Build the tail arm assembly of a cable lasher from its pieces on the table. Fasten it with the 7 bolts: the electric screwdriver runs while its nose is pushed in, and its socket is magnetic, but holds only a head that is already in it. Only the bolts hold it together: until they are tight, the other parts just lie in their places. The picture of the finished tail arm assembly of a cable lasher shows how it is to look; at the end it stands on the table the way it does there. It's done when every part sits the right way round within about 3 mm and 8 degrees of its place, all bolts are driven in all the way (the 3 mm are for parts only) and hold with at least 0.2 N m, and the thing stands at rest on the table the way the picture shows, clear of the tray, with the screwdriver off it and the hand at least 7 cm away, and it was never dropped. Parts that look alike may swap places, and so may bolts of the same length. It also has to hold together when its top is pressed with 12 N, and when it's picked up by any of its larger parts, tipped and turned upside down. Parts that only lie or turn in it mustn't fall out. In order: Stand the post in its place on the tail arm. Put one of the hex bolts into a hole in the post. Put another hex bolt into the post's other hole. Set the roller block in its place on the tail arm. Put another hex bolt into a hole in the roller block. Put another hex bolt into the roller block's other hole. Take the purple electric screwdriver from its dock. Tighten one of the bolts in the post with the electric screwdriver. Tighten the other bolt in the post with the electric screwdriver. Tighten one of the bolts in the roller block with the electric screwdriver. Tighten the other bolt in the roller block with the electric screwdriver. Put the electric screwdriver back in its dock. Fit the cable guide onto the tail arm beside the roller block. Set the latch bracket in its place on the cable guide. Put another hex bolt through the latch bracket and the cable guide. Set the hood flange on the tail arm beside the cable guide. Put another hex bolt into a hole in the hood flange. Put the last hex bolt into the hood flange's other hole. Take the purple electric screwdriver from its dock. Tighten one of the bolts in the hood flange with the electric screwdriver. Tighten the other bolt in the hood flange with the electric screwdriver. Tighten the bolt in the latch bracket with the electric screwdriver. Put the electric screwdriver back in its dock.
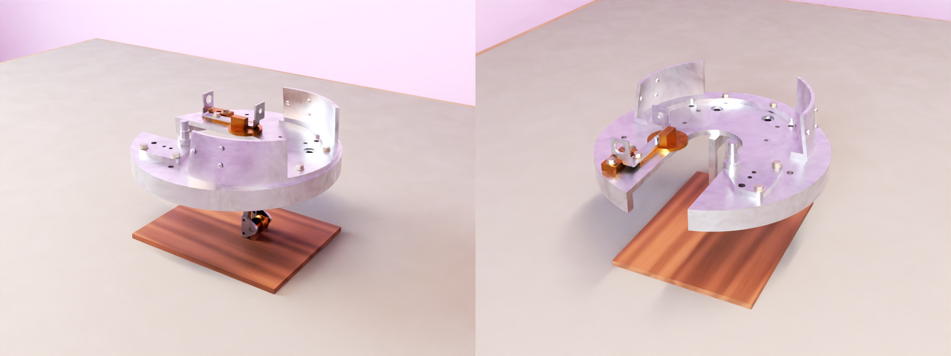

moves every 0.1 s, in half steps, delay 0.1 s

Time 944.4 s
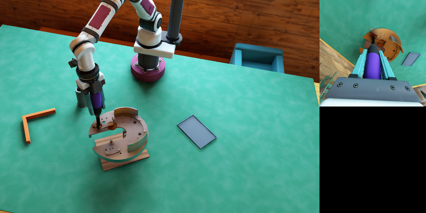C551 R461705412510599487576501565035

hold
hold
hold
hold
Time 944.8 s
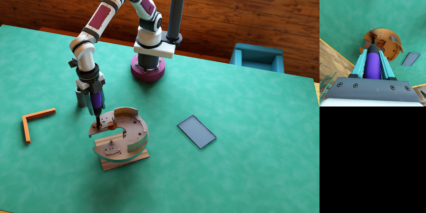C551 R461705412510599487576501565035

hold
hold
hold
hold
